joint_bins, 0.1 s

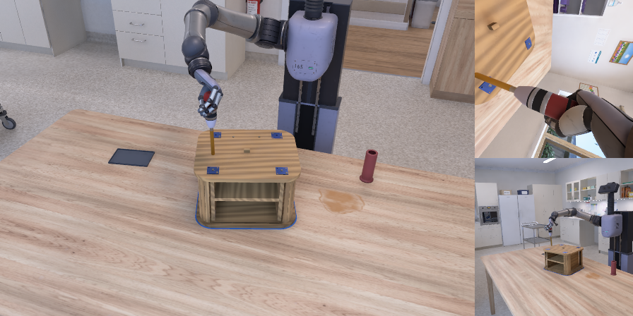R joints 123 42 53 73 -36 -28 -92, 689 -166 364, 75 -10 -66, 16 99 4, 0, tips 13 40 101, 18 43 103, 6 41 103, -10 40 102. Torso joints 780. Base. Camera 1632 247 912, -79 -26 -56, -32 95 1

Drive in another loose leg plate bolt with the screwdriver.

123 123 131 119 130 126 125 0 128 128 128 128 128 128 128 128 128 128 128 128 128 128 128 128
